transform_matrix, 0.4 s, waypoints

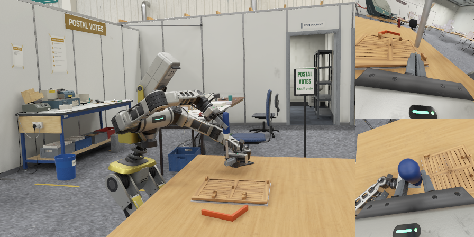R 490 46 270, 69 18 -70, 26 -97 0, 33. L 489 54 81, 0 -100 -3, -100 0 0, 2. Base. Camera 1326 -1593 529, -56 82 -12, 83 56 -4
right matrix: 0.673 0.256 0.694 0.490 0.179 -0.967 0.182 0.046 0.718 0.002 -0.696 0.270; gripper: 0.033
left matrix: 0.000 -1.000 -0.004 0.489 -0.034 0.004 -0.999 0.054 0.999 0.000 -0.034 0.081; gripper: 0.002
base: 0.000 0.000 0.000

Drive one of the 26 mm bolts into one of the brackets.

right matrix: 0.672 0.256 0.695 0.488 0.179 -0.967 0.182 0.045 0.719 0.002 -0.695 0.267; gripper: 0.024
left gripper: 0.005
